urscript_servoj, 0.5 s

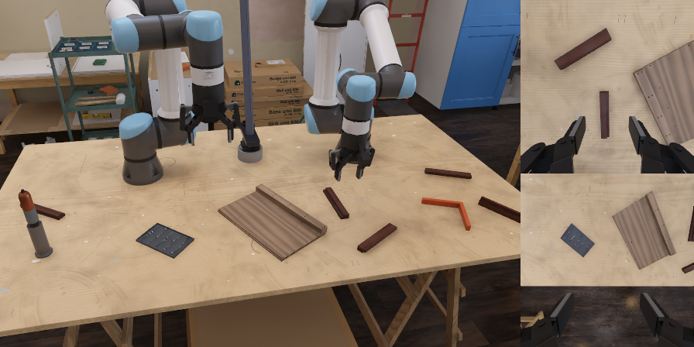R joints 11 1 86 87 90 11, 526 -195 1129, 0 0 -100, 0 100 0, 85. L joints 9 -4 120 116 89 9, 457 221 937, -1 0 -100, 1 -100 0, 60. Camera 1469 -268 1615, -83 18 -53, 20 98 1
servoj([0.1874, 0.0194, 1.4968, 1.5166, 1.5696, 0.1872]) # right
rq_move(1) # right
servoj([0.1513, -0.0693, 2.0875, 2.0182, 1.5597, 0.1657]) # left
rq_move(76) # left

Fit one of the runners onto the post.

servoj([0.1880, 0.0199, 1.4962, 1.5162, 1.5708, 0.1878]) # right
servoj([0.1455, 0.0250, 2.3195, 2.3476, 1.5609, 0.1743]) # left
rq_move(105) # left
